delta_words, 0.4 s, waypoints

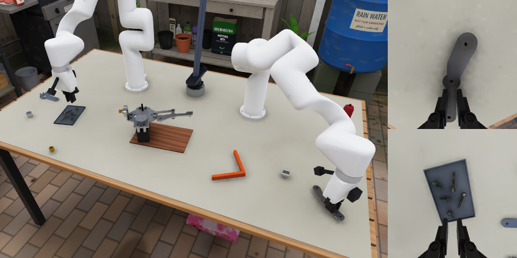R -590 794 1202, 0 100 0, -93 0 37, 15. L 484 851 624, 0 100 -1, 87 0 49, 14. Camera 881, 0 64 77, 100 0 0

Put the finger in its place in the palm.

R right 0 L left 2 up 42 away 2 tipaway 0 close 14
